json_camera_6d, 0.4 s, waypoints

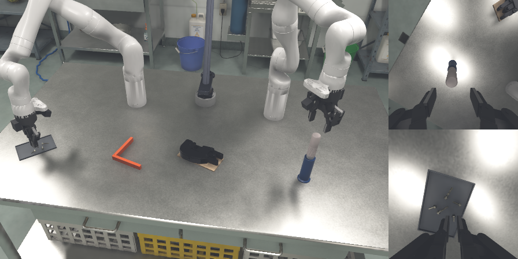R -650 47 1389, -5 80 60, 74 43 -52, 14. L 414 -26 1137, 0 77 64, -48 -56 68, 62. Camera 978, 0 -77 -64
{"right": {"position": [-0.650, 0.047, 1.389], "rotation": [0.669, -0.420, 0.613, 0.742, 0.428, -0.517], "gripper": 0.014}, "left": {"position": [0.414, -0.026, 1.137], "rotation": [-0.880, 0.303, -0.366, -0.476, -0.562, 0.676], "gripper": 0.062}}

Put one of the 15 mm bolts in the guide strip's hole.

{"right": {"position": [-0.649, 0.067, 1.403], "rotation": [0.704, -0.398, 0.589, 0.709, 0.448, -0.544], "gripper": 0.014}, "left": {"position": [0.414, -0.026, 1.137], "rotation": [-0.880, 0.303, -0.366, -0.476, -0.562, 0.676], "gripper": 0.062}}
